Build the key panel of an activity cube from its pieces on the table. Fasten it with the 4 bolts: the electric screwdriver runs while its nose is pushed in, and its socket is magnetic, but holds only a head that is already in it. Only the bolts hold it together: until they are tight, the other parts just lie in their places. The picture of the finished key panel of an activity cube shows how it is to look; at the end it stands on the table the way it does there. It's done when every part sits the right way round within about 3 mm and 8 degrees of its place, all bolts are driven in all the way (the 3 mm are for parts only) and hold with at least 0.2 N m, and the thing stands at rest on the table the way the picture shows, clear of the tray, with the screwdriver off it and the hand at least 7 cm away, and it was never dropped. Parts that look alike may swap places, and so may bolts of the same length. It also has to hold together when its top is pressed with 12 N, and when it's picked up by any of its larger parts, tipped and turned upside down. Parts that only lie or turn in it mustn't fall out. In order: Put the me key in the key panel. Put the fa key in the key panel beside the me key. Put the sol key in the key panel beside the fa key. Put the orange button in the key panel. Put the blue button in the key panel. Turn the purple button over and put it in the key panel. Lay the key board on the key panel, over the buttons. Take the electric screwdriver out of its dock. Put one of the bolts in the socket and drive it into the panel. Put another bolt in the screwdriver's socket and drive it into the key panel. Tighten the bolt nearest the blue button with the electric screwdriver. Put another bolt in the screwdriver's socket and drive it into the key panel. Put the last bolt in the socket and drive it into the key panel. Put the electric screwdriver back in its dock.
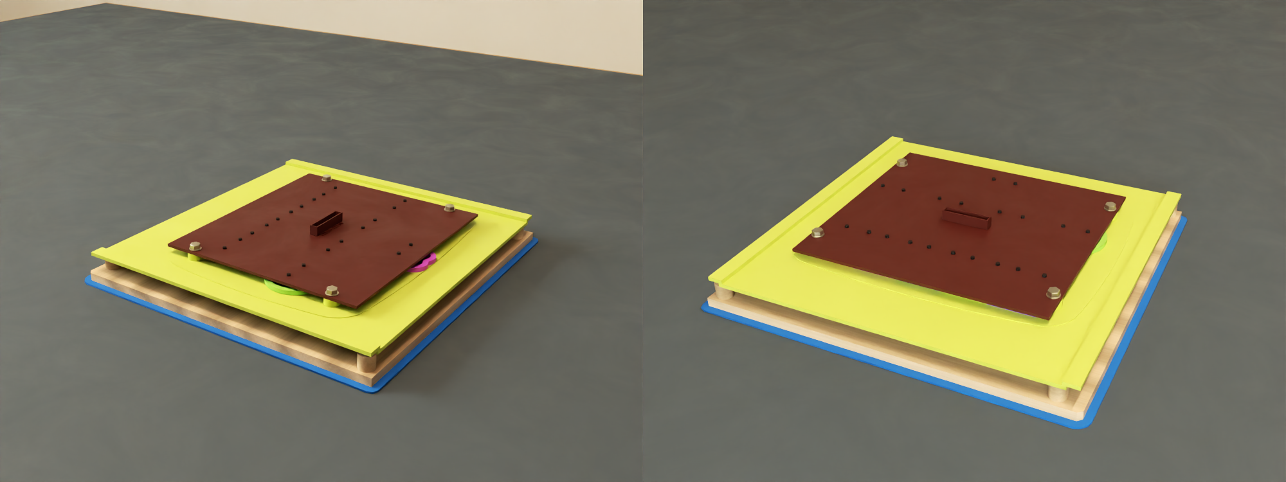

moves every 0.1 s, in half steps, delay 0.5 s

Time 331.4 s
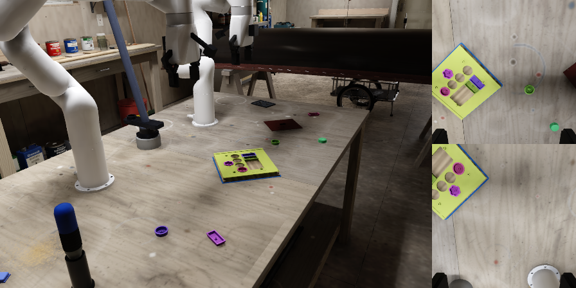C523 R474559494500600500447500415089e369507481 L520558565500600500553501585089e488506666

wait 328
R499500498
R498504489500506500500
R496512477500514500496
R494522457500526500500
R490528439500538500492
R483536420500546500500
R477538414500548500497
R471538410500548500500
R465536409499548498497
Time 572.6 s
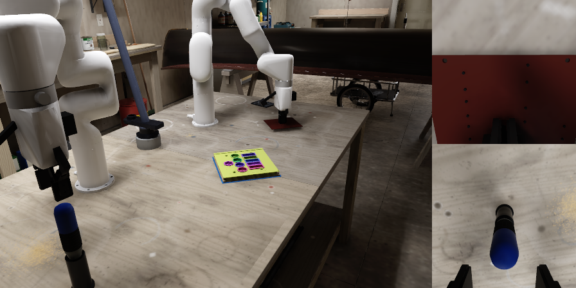C523 R421580387500600500426501567056e394501490 L569633620501600499482501598005e493502637

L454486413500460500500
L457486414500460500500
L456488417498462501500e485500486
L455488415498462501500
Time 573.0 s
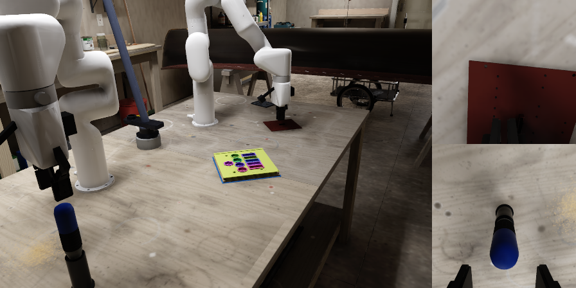C523 R421580387500600500426501567056e394501490 L563627610501600500466500594000e485501636

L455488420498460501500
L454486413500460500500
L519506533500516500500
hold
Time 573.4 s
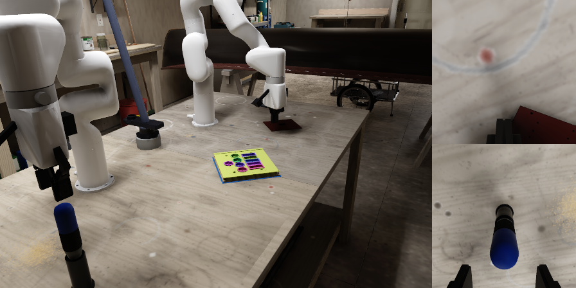C523 R421580387500600500426501567056e394501490 L554625591501600500440500580000e481501634

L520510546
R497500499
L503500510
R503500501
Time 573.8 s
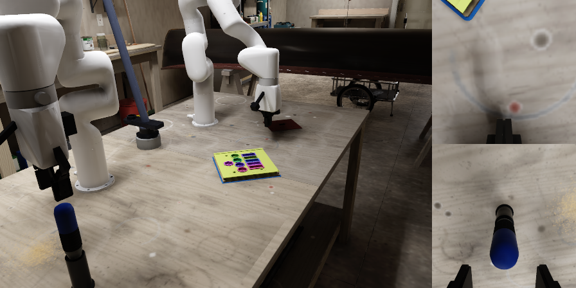C523 R421581387500600500426501567056e394501490 L545622575501600500423501564000e480501633

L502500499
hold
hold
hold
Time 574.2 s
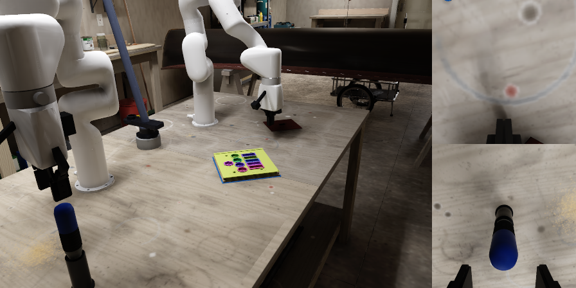C523 R421580387500600500426501567056e394501490 L550624585500600499431501573000e480501633

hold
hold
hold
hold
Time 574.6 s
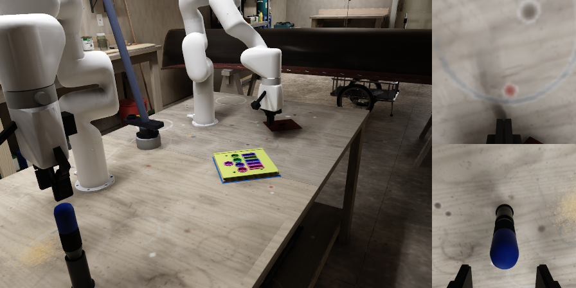C523 R421580388500600500426501567056e394501490 L550624584501600499432501573000e480501633

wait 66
L501498502
L505496509500504500500
L508492518500508500514
L517484537500516500507
L529474553500524500509
L538468568500530500500
L541462578501534502505
L541460582501536502500
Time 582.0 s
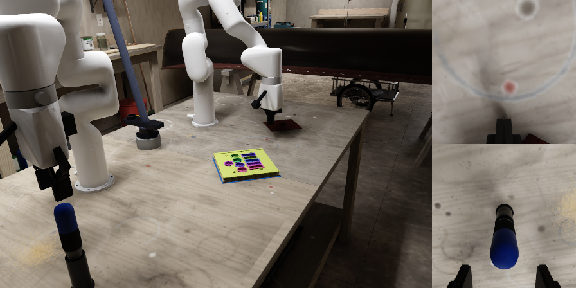C523 R421580387500600500426501567056e394501490 L551623586501600499434501575000e479501634

L541462582502536499500
L538470577502534499500
L535476568501530502504
L525490550501522502500
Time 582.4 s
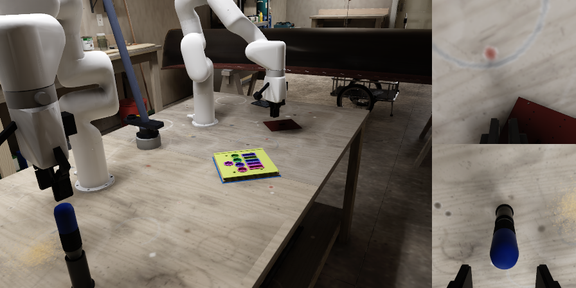C523 R421580387500600500426501567056e394501490 L558616600500600499451501587013e474501636

L516502535501514502500
L509508516502508499500
L506506506
L499506498
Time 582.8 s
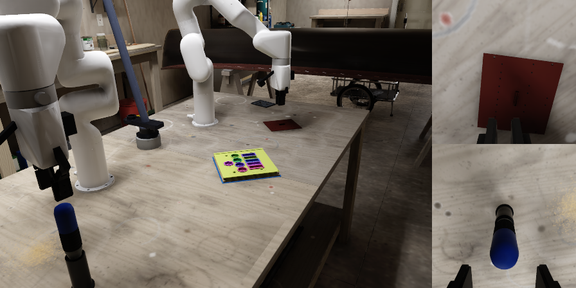C523 R421580387500600500426501567056e394501490 L566609616501600499475501597017e473501638

hold
hold
hold
hold
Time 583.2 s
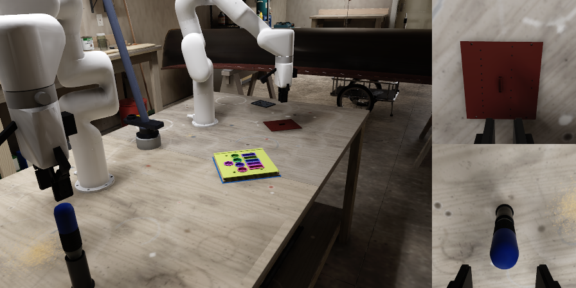C523 R421580388500600500426501567056e394501490 L569610621501600500481500598016e475501639

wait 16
L499508498
L499518498
L499538498
L501552497
L498566497
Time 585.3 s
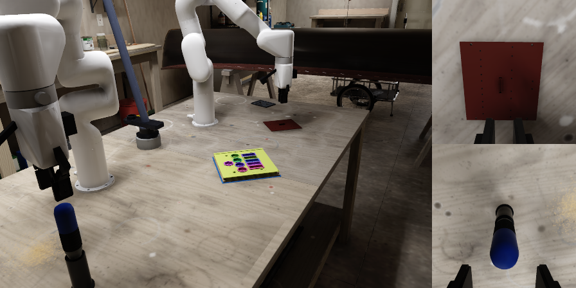C523 R421580387500600500426501567056e394501490 L569610621501600500481500598016e475501639

L498568497
L498564497
L496558498498500501500
L499544498
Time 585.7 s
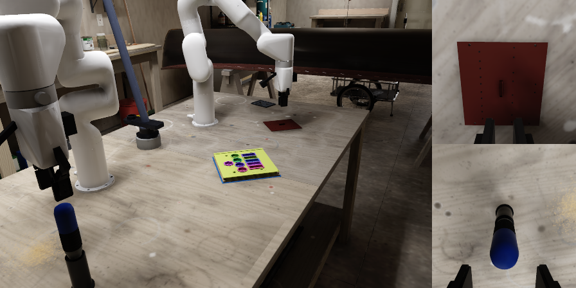C523 R421580387500600500426500567056e394501490 L569618621500600500481500598016e481501638

L500532500
L500520500
L500512500
hold
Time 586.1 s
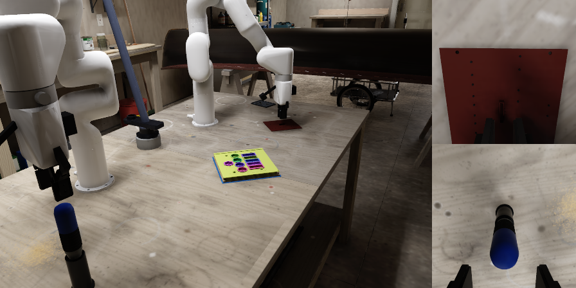C523 R421580387500600500426500567056e394501490 L568631620500600500481500598016e492502637

hold
hold
hold
hold
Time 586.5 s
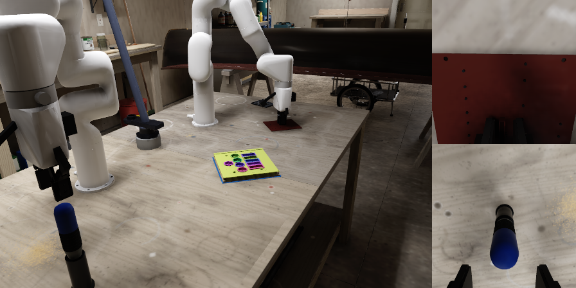C523 R421580387500600500426500567056e394501490 L568636620500600500481500598016e497503637

hold
hold
hold
hold
L500500500500500500484
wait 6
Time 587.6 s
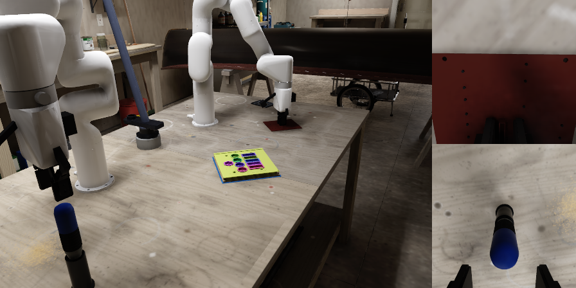C523 R421580387500600500426501567056e394501490 L568636620500600500481500598015e497503637

hold
hold
hold
hold
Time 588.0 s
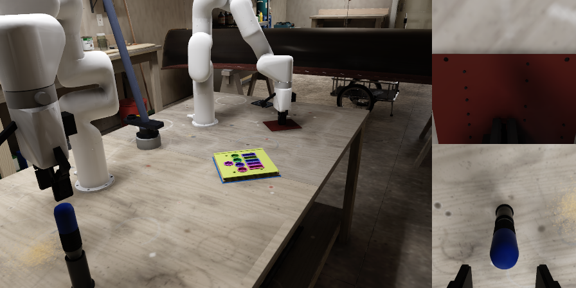C523 R421580387500600500426501567056e394501490 L568636620500600500481500598005e497503637

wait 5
L500496500
L500490500
L501480497
L497472490500496500500
L488466475500488500500
L477468458500480500500
L466472439500472500500
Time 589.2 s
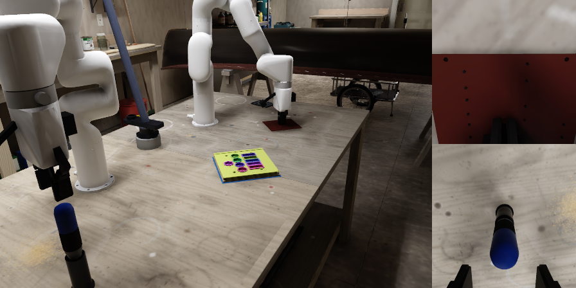C523 R421580387500600500426501567056e394501490 L568635620500600500481500598004e496502637

L457480423501464502500
L454484413501460502500
L454484409500458500500
L455484411500458500500
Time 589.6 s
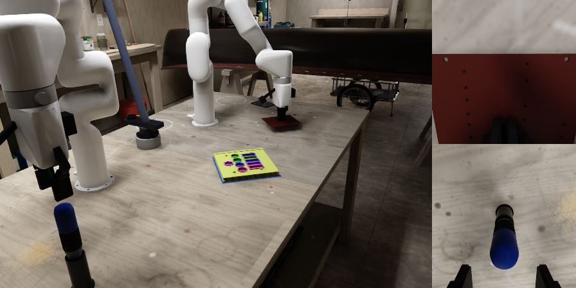C523 R421580387500600500426501567056e394501490 L566629615500600499473501596004e488501637

L453484407500458500500
L454484409498458501500e487500486
L451486408498458501500
L453486407500458500500
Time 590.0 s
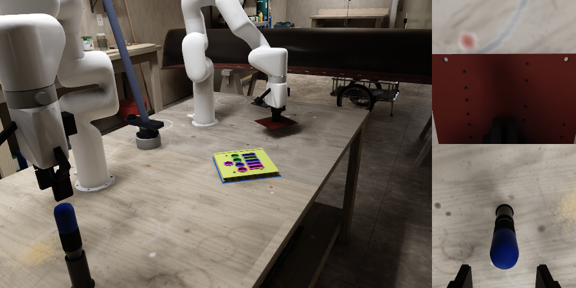C523 R421580388500600500426501567056e394501490 L556625597500600500447500585004e482501636

L448486408500456500500
L452484410500456500500
L453484407498458501500
L453486412498458501500
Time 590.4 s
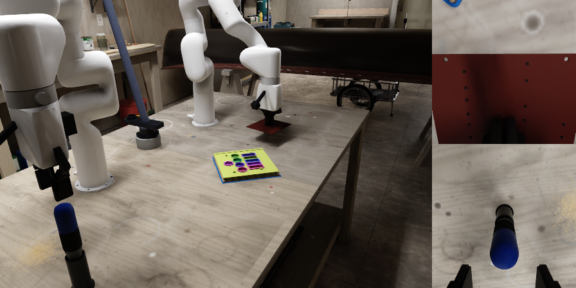C523 R421580387500600500426501567056e394501490 L546622577500600499423500564004e480501633

L452486410500458500500
L452484410500458500500
L454484409500458500500
L456486412498460501500
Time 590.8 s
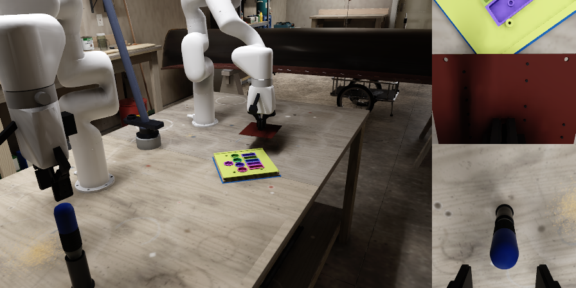C523 R421580387500600500426500567056e394501490 L535619558500600500407500536004e484501630

L459494422500464500500
L469504439500472500500
L478512459500480500500
L492514479497488499500
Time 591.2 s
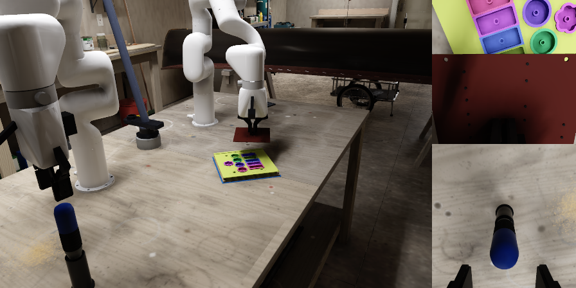C523 R421580387500600499426501567056e394501490 L525615538500600500400500506004e492503625

L497514490
L498510497
hold
hold
